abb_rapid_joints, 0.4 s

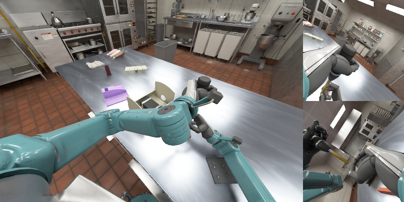R joints 31 20 -32 81 142 -57 -9, 465 -17 158, -47 82 33, 88 46 12, 0, tips 18 40 106, 19 53 107, 6 45 64. L joints 62 10 -64 129 -13 -91 133, 501 -67 311, 55 -80 -25, -83 -56 -5, 0, tips 15 -44 122, 21 -47 125, 5 -41 122. Torso joints 231. Base. Head 21 45. Camera 176 29 528, 66 26 -70, 36 -93 0
T_ROB_R: MoveAbsJ [30.6,20.1,-32.5,80.6,141.9,-57.3,-9.5], vmax, fine, tool0;
T_ROB_R: g_MoveTo 0.0;
T_ROB_R: Set_thumb [18.4,40.3,105.7];
T_ROB_R: Set_index [19.0,53.1,107.2];
T_ROB_R: Set_middle [6.4,44.5,64.1];
T_ROB_L: MoveAbsJ [61.8,9.8,-64.1,129.3,-13.2,-91.4,133.0], vmax, fine, tool0;
T_ROB_L: g_MoveTo 0.0;
T_ROB_L: Set_thumb [14.9,-43.8,122.2];
T_ROB_L: Set_index [21.3,-47.5,124.5];
T_ROB_L: Set_middle [4.8,-41.5,121.6];
Set_torso [231.3];
Set_base [0.0,0.0,0.0];
Set_head [21.2,44.6];

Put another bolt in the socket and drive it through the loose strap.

T_ROB_R: MoveAbsJ [30.5,20.2,-32.5,80.9,141.9,-57.2,-9.4], vmax, fine, tool0;
T_ROB_R: Set_thumb [18.4,43.4,103.9];
T_ROB_R: Set_index [19.0,51.1,106.2];
T_ROB_R: Set_middle [6.4,44.6,64.1];
T_ROB_L: MoveAbsJ [60.8,10.5,-64.5,129.4,-13.7,-89.7,133.3], vmax, fine, tool0;
T_ROB_L: Set_thumb [28.8,-74.7,104.2];
T_ROB_L: Set_index [17.3,-12.8,100.8];
T_ROB_L: Set_middle [4.9,-34.7,116.7];
Set_head [21.1,44.6];
